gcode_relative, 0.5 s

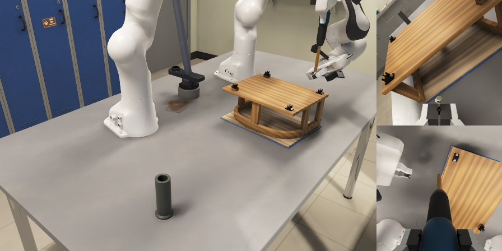R 507 138 390, 3 1 -100, 18 -98 0, 34. L 482 237 146, -25 -91 -33, -74 40 -55, 2. Camera 939 -1093 620, -58 67 -47, 76 65 0

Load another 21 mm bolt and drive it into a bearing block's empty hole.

T1 G91 G1 X0.0 Y0.0 Z0.0 A0.0 B0.0 C0.0 S0.3
T2 G91 G1 X23.8 Y-75.3 Z15.2 A-1.1 B31.7 C6.2 S0.0
